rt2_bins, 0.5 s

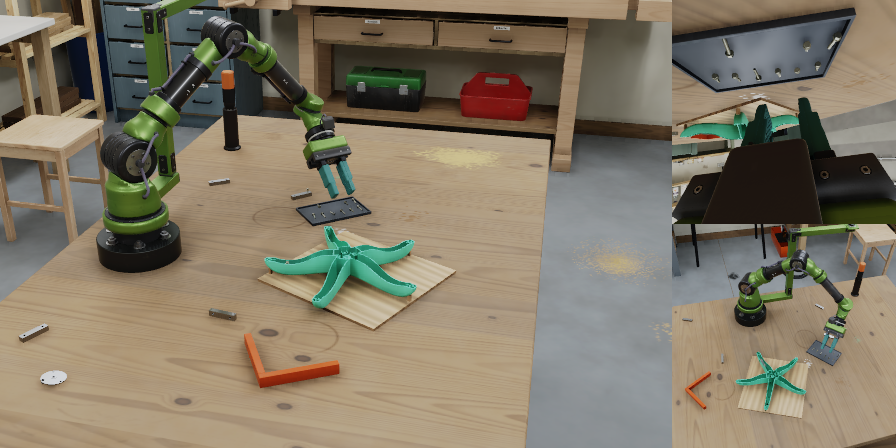R 359 292 59, 49 -51 -71, 71 70 -1, 32. Camera 788 -1380 809, -23 87 -44, 97 25 -1

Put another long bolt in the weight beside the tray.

0 128 128 116 128 128 128 227
